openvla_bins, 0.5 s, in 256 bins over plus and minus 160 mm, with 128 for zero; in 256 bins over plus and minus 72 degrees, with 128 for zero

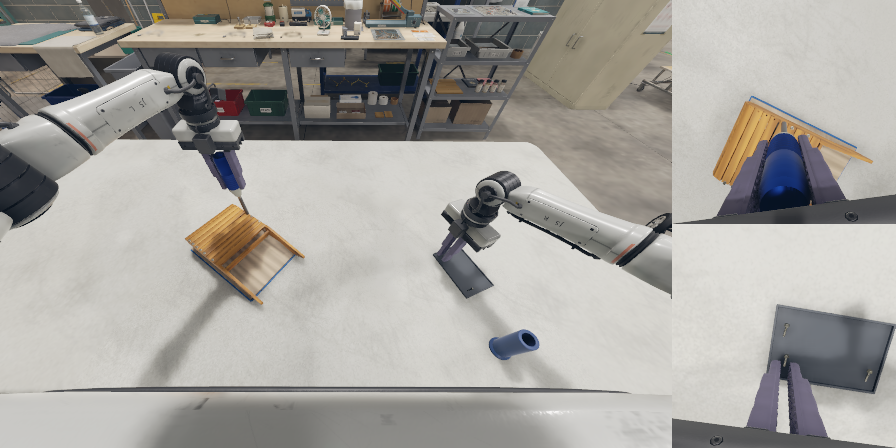R 321 90 662, -4 63 77, 39 73 -57, 11. L -280 -110 608, 0 62 78, 100 1 -1, 37. Base. Head 0 52. Camera 602, 0 -62 -79

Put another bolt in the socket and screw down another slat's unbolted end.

128 134 135 128 128 128 21 128 128 128 128 128 128 0 128 128 128 128 128
